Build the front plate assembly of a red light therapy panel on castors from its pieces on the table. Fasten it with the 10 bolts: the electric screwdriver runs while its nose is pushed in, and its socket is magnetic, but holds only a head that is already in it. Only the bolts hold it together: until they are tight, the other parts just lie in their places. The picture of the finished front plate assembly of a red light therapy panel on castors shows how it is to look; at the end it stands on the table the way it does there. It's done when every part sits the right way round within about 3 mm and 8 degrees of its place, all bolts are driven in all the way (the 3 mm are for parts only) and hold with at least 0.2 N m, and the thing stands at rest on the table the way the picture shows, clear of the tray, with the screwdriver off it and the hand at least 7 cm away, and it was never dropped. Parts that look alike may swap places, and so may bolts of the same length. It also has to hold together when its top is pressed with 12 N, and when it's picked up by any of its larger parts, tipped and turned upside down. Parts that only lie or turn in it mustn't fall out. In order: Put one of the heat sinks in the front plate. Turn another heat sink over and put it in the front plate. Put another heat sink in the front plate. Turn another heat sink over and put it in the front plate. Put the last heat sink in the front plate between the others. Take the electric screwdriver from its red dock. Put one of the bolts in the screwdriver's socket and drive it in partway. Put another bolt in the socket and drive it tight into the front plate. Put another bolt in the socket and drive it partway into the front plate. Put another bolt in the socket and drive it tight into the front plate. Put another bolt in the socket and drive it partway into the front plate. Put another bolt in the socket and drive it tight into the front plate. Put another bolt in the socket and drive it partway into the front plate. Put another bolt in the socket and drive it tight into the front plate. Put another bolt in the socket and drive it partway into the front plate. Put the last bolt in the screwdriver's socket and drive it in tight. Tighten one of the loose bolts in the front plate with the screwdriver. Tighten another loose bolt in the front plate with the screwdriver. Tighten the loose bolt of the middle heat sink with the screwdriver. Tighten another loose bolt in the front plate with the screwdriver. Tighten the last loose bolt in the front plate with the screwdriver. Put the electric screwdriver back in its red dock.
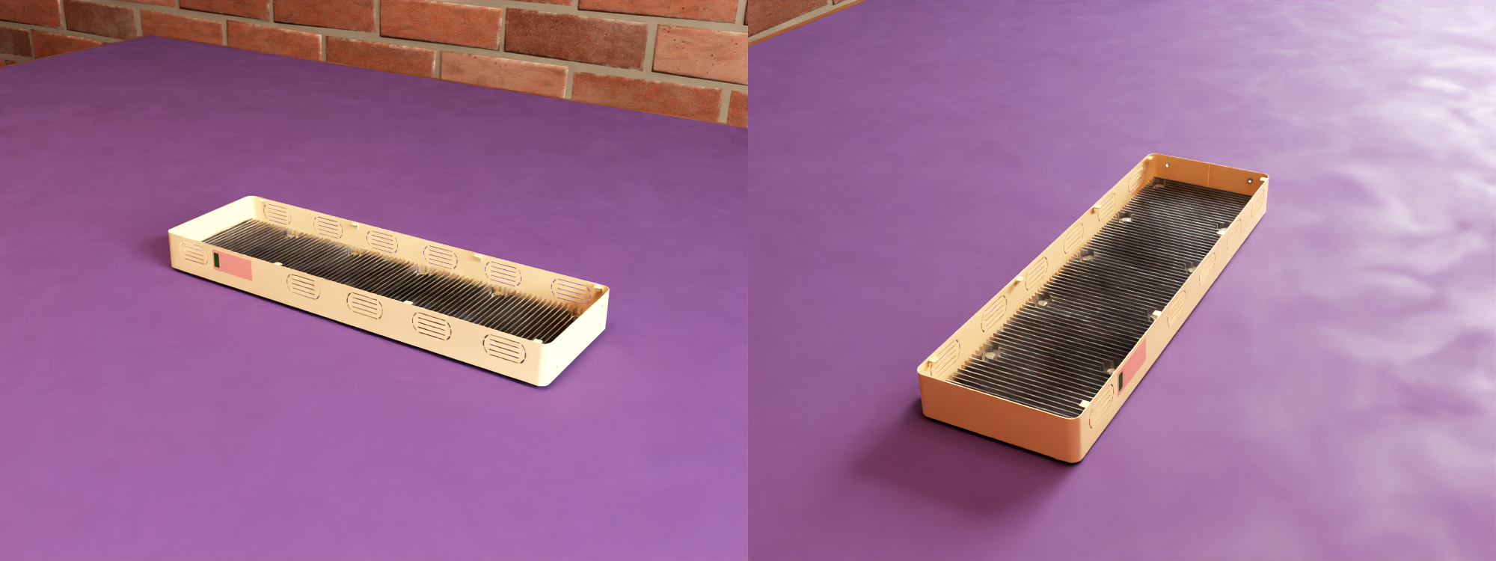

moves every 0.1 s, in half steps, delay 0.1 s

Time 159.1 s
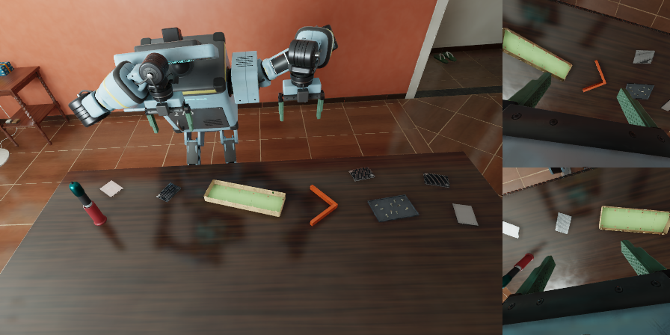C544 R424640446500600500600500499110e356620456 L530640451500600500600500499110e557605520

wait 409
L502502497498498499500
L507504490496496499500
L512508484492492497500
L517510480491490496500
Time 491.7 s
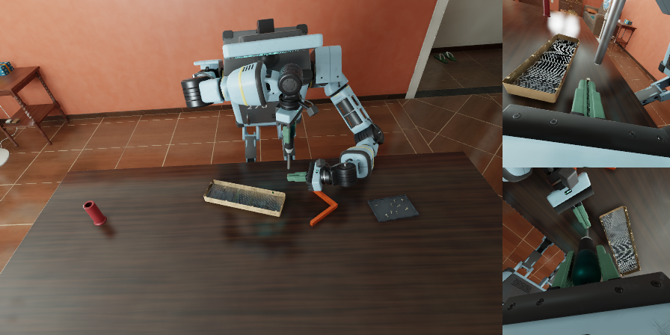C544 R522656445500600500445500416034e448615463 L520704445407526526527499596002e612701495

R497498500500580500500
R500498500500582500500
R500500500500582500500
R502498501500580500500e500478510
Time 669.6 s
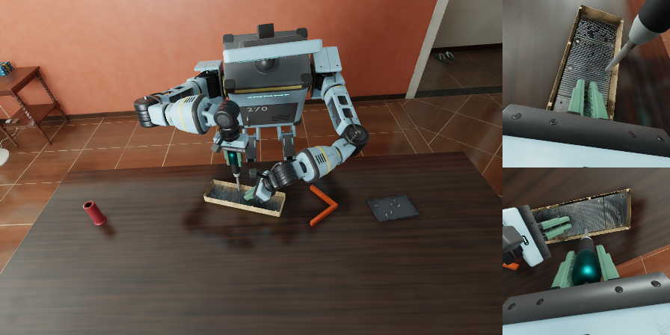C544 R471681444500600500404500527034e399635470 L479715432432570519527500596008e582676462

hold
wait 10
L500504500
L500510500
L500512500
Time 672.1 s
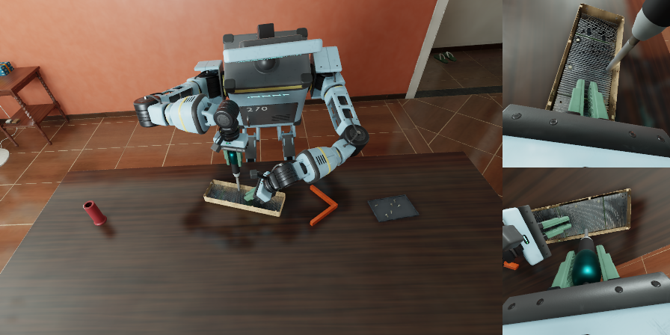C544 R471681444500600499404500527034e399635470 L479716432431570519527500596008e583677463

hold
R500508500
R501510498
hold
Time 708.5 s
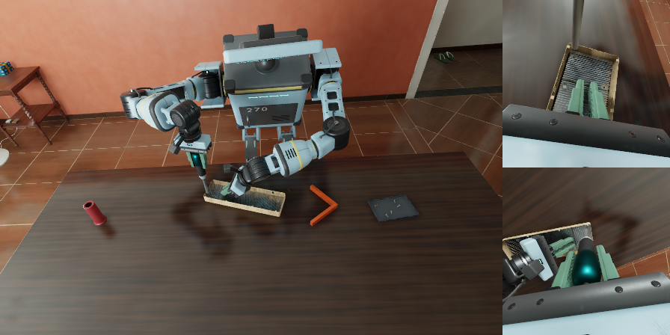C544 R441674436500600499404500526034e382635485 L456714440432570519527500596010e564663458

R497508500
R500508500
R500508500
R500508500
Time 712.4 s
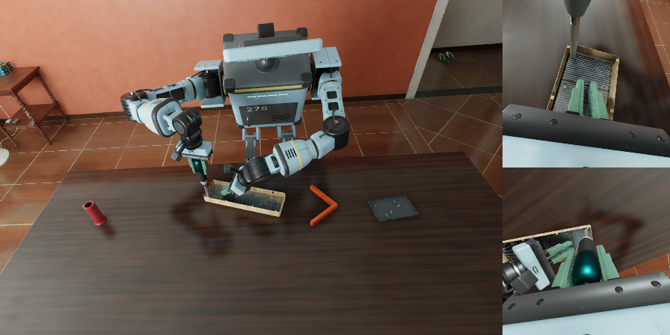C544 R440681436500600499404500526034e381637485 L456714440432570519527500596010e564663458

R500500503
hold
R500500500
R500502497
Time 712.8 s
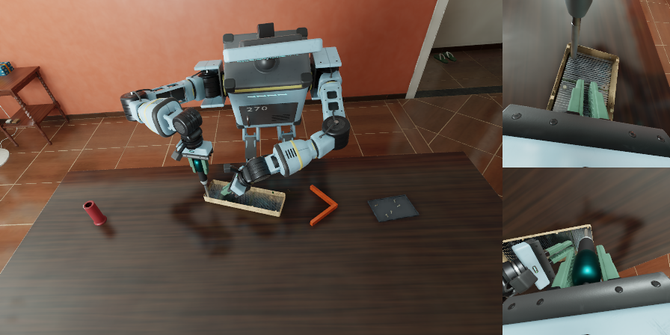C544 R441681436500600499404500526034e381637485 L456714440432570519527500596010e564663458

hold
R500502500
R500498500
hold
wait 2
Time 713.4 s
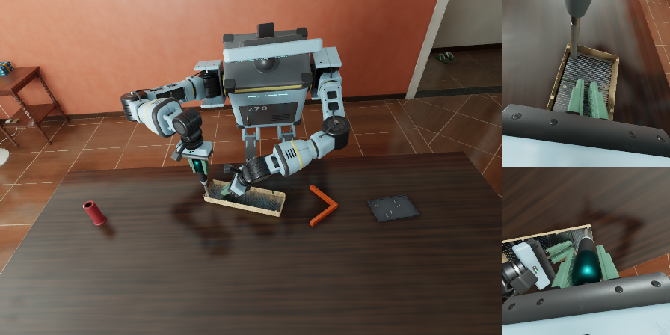C544 R441681436500600499404500526034e381637485 L456714440432570519527500596010e564663458

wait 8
R499500502
hold
hold
R498500499
R498502499
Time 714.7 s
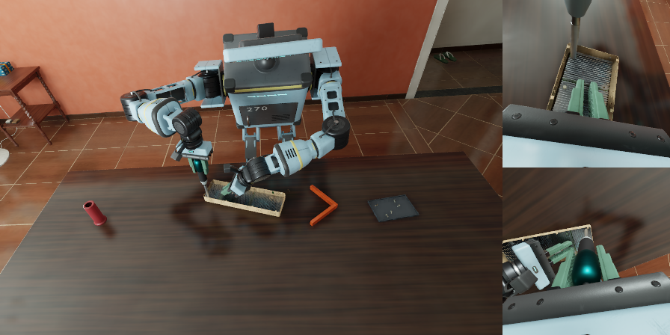C544 R440681436500600499404500526034e381637485 L456714440432570519527500596010e564663458

R500502500
hold
R500504500
hold
R500498500
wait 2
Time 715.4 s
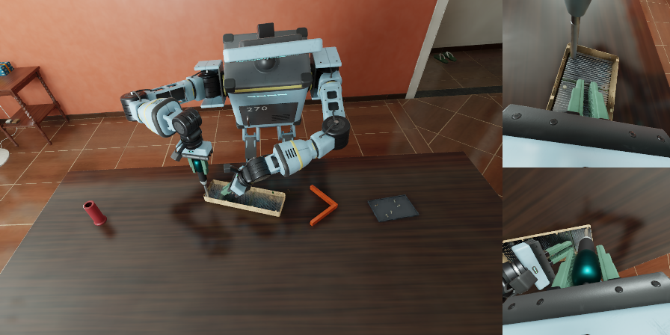C544 R440681436500600499404500526034e381637485 L456714440432570519527500596010e564663458

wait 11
R501498498
hold
hold
R500500500
hold
R499502502
hold
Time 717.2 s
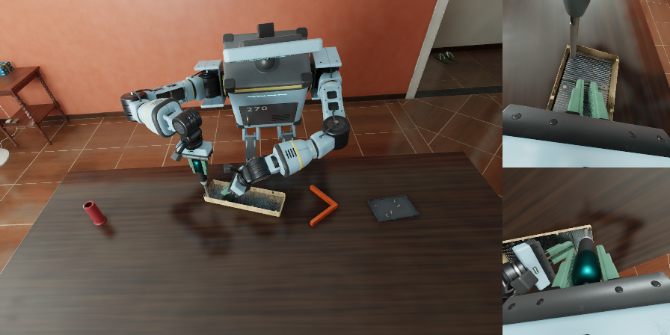C544 R440681435500600499404500526034e381637485 L456714440432570519527500596010e564663458

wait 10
R500500500
hold
R502498501
hold
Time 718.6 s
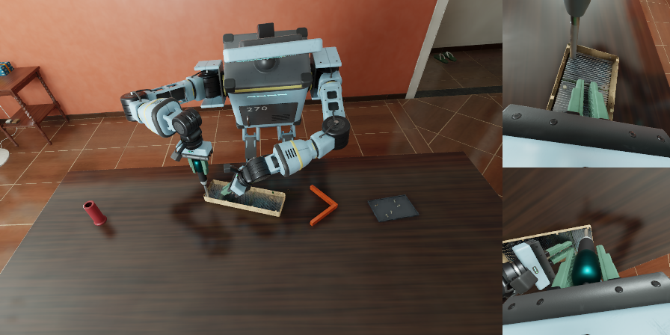C544 R440681436500600499404500526034e381637485 L456714440432570519527500596010e564663458

hold
R500500500
hold
R499502502
hold
R500502500
hold
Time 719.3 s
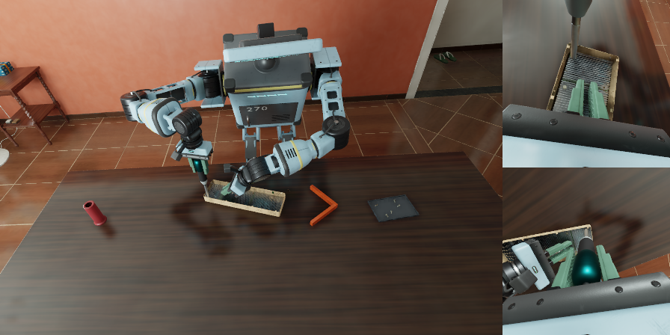C544 R440681436500600498404500526034e381637485 L456714440432570519527500596010e564663458

hold
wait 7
R498500499
R498498499
hold
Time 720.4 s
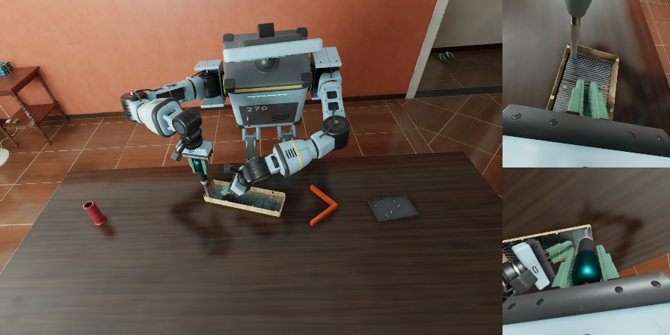C544 R440681436500600499404500526034e381637485 L456714440432570519527500596010e564663458

hold
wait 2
R500500497
R500502497
R500502500
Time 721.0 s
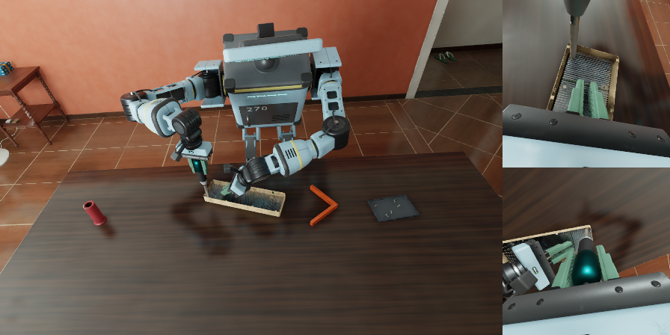C544 R440681435500600499404500526034e381637485 L456714440432570519527500596010e564663458

hold
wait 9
R502500501
R502498501
R502498501
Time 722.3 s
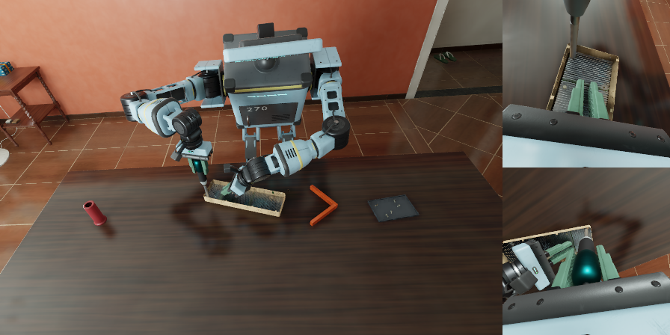C544 R440681436500600499404500526034e381637485 L456714440432570519527500596010e564663458

R502498501
hold
R500500500
hold
R500502500
hold
hold
hold
hold
R500498500
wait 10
R498498499
hold
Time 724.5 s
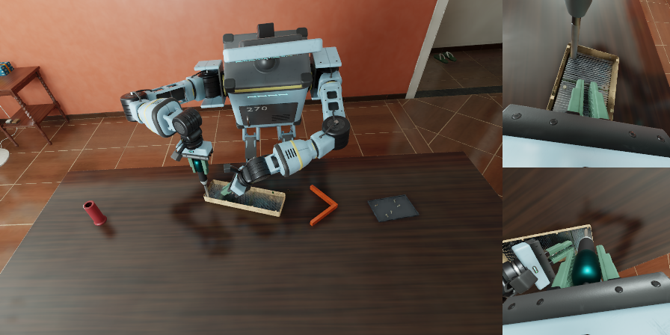C544 R441681436500600499404500526034e381637485 L456714440432570519527500596010e564663458

R501498498
R501498498
R501498498
hold
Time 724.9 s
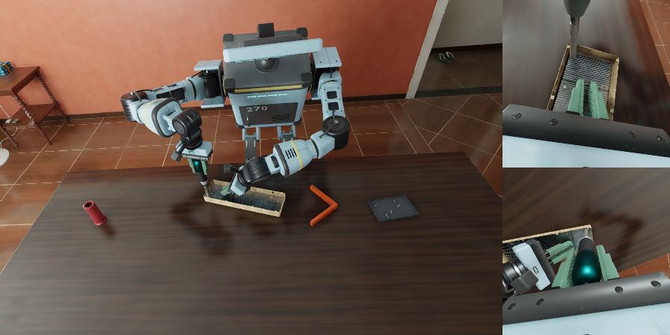C544 R440681435500600499404500526034e381637485 L456714440432570519527500596010e564663458

R500500500
hold
R500502500
R499502502
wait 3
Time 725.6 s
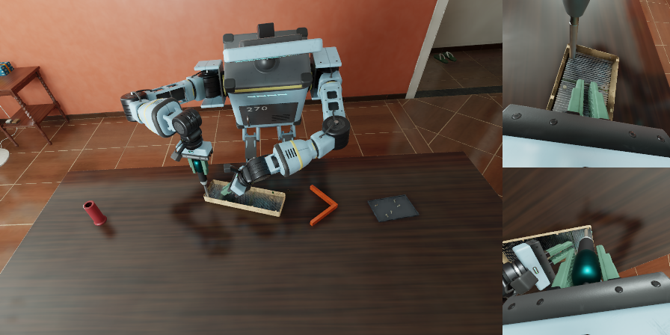C544 R440681435500600498404501526034e381638485 L456714440432570519527500596010e564663458

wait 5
R500502500502500501500
R500500500
R499498502
hold
R500498503
hold
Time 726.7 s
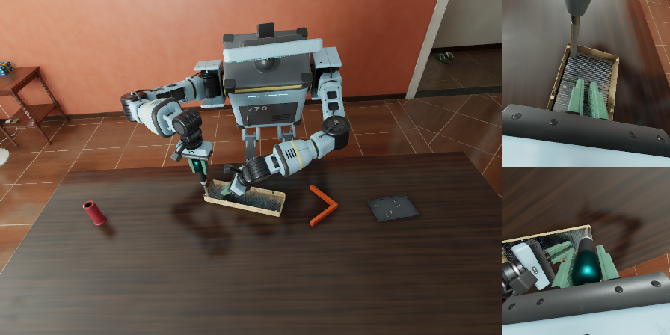C544 R440681436500600499404500526034e381637485 L456714440432570519527500596010e564663458

R500498500
hold
R500500500
R500500500
R500500500
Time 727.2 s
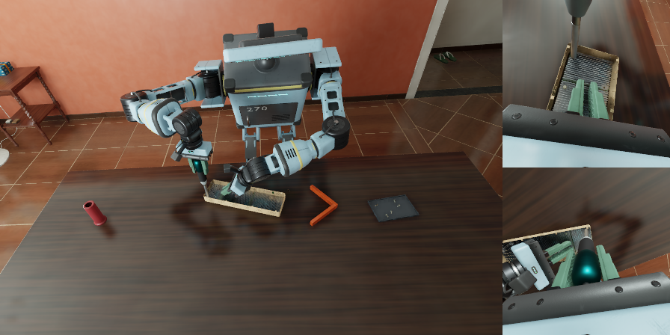C544 R440681436500600499404500526034e381638485 L456714440432570519527500596010e564663458

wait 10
R500500500
R500504500
R502506501
R500508500
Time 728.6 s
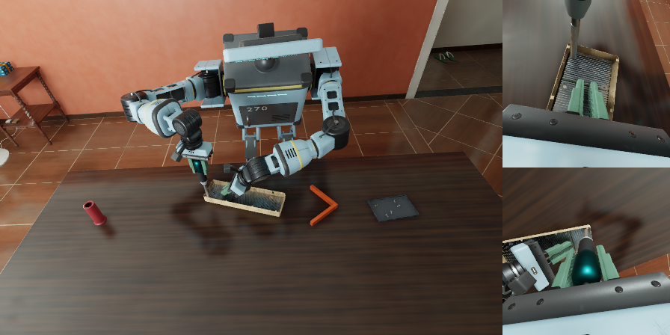C544 R440682436500600499404500526034e381638485 L456714440432570519527500596010e564663458

R500510500
hold
hold
hold
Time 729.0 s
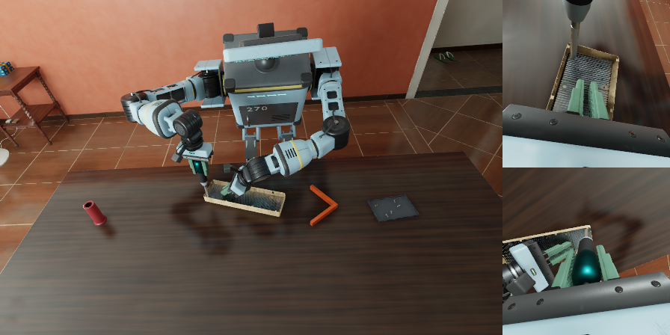C544 R440682436500600499404500526034e381638485 L456714440432570519527500596010e564663458

hold
hold
hold
hold
hold
hold
hold
hold
hold
hold
R500502500
R500498500
R500496500
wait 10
L500502500
L500508500
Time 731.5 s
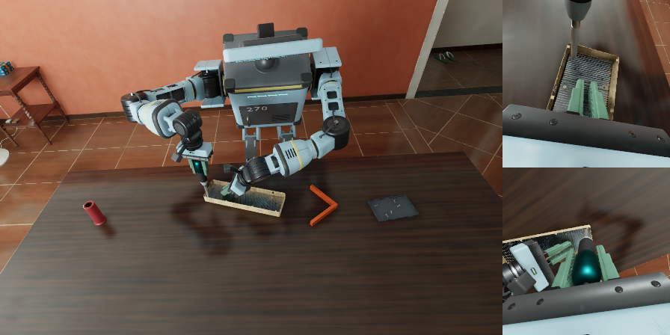C544 R440682436500600499404500526034e381638485 L456714440432570519527500596010e564663458

L502512501
L502512501
L500508500
L501506498
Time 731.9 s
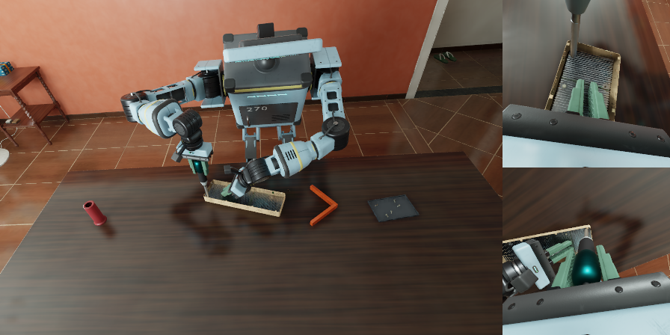C544 R440682436500600499404500526034e381638485 L456716440431570519527500596010e564664458

R500498500
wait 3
R500496500
R500494500
R500494500
R500494500
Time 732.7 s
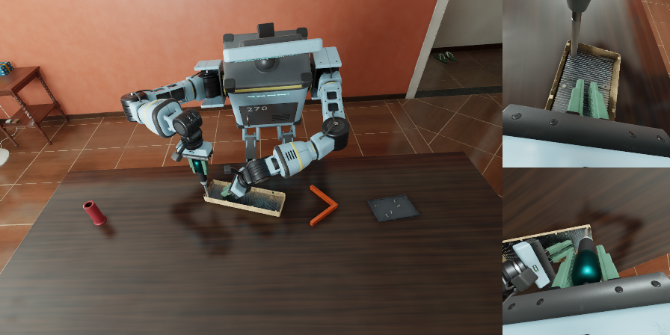C544 R440681436500600499404500526034e381638485 L456716440431570519527500596010e564664458

R500494500
hold
hold
hold
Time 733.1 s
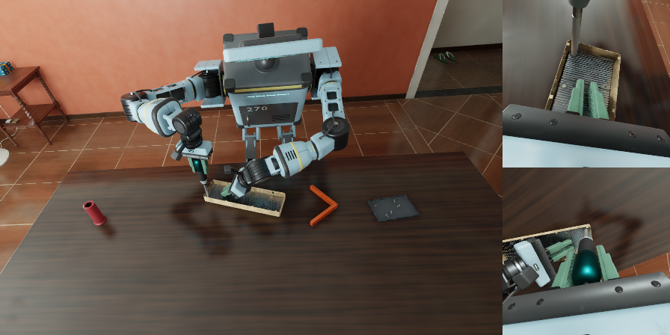C544 R440681436500600499404500526034e381638485 L456716440431570519527500596010e564664458

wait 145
R500496500 L501502498
R501492498 L500496500
R501486498 L503488500
R500480500 L509476501498502496500
R502474501 L523472502496504492500
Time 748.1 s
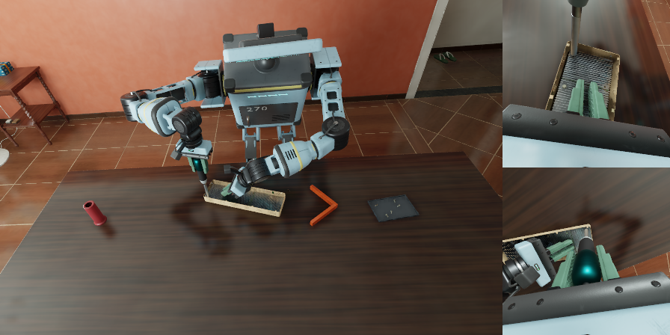C544 R440679436500600499404500526034e381637485 L456715440432570519527500596010e564663458

R505466503 L543472501492506487500
R511460505 L566478500488508482500
R517454507 L585484501486512475500
R523452509 L596492502484514471500
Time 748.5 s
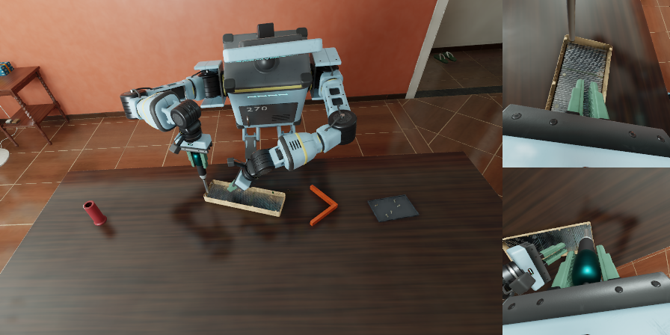C544 R441673436500600499404500526034e383634484 L465709440439578517531503595010e570655457

R528450512 L600492500483514468500e545438505
R531450515 L602492501483514468503
R531448515 L605494501483516468503
R531448515e523466492 L605500501486516468497
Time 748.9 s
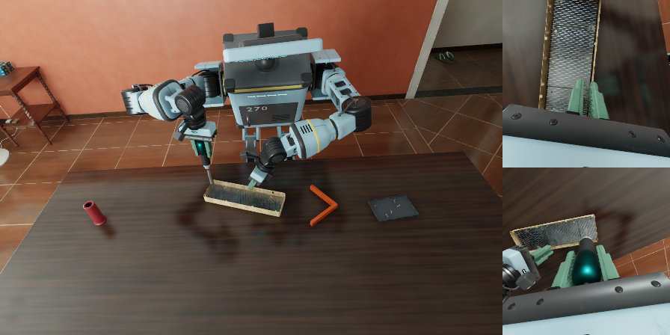C544 R447662439500600499404500526034e386629482 L487707440460591511542507590012e581642458

R531450515 L602502501487516466500
R532450513 L598508503489516468500
R532448513 L588518504490516469500e522472511
R530450514 L574524503492514473500
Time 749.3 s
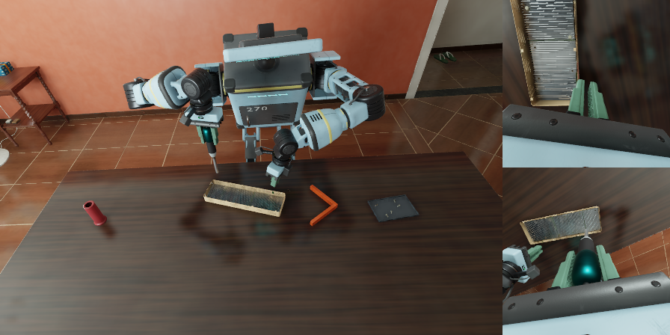C544 R454651442500600499404500526034e392622480 L510708440484599505554505584008e590634461

R525456513 L554526504494510481500
R520468509 L537526504496506488500
R513476506 L519518501
R507486505 L506510499500500497500
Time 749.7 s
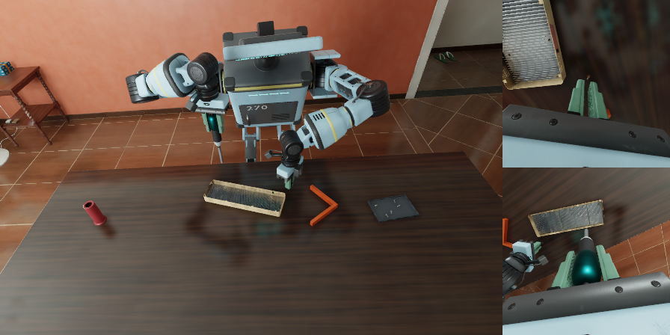C544 R460642445500600499404500526034e397616478 L522713441499600501561500579008e592632462

L500504500
R500496500
hold
hold
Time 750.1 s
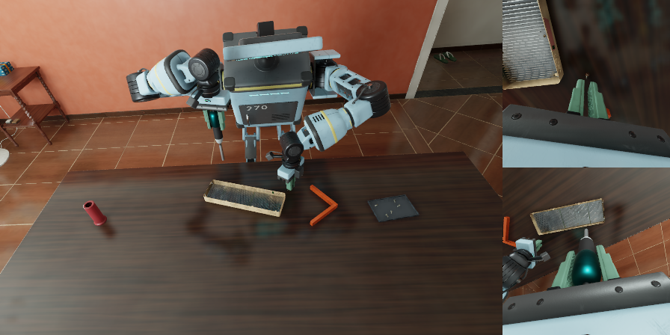C544 R461640445500600499404500526034e398615478 L523714441500600500561500579008e592633462

hold
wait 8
L501504498
L501508498500502500500
L501510498
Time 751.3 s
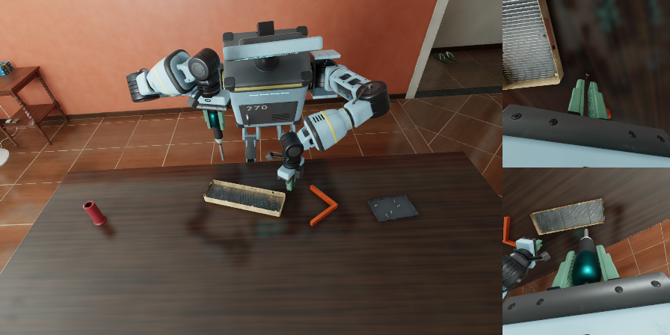C544 R461640445500600499404500526034e398615478 L523715441500600500561500579008e592633462

L501512498
L503512500
L502512501
L500510500
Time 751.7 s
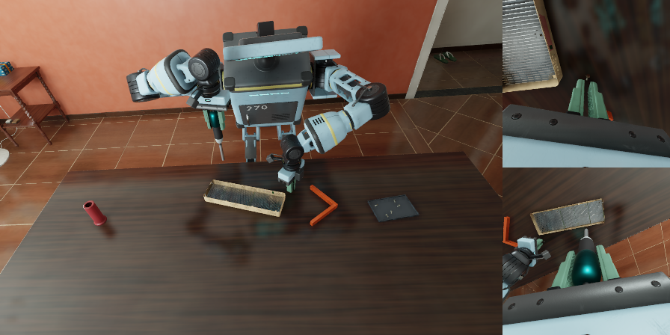C544 R461640445500600499404500526034e398615478 L523717440500600500562500579008e592634461

L500508500
L500508500
L500508500
L500506500
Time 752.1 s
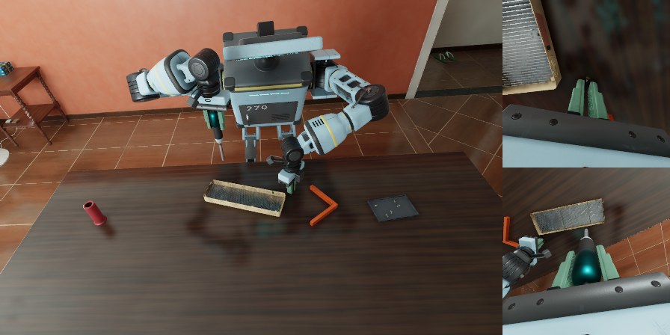C544 R461640445500600499404500526034e398615478 L523720440500600500562500579008e592636461

L500504500
L500504500
L500504500
L500504500
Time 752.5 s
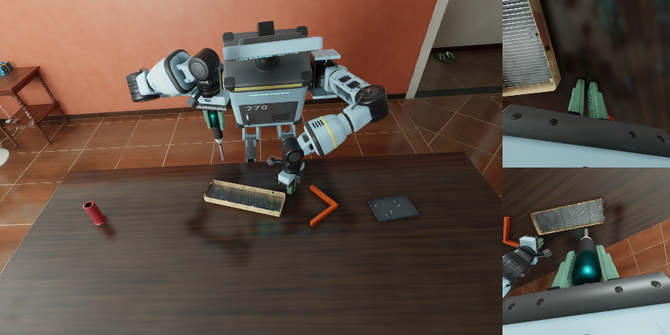C544 R461640445500600499404500526034e398615478 L523721440500600500562500579008e592636461

L500504503
L500504503
L500500500
hold
hold
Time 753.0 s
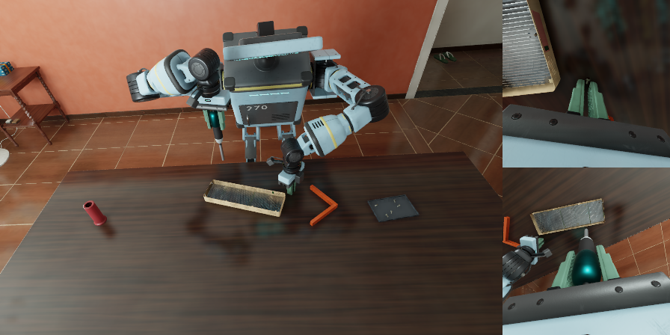C544 R461640445500600499404500526034e398615478 L523721440500600500562500579008e592637461

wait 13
L499500502
hold
L499500502
L499500502
hold
hold
hold
hold
hold
hold
hold
hold
hold
hold
L500500500500500500492
hold
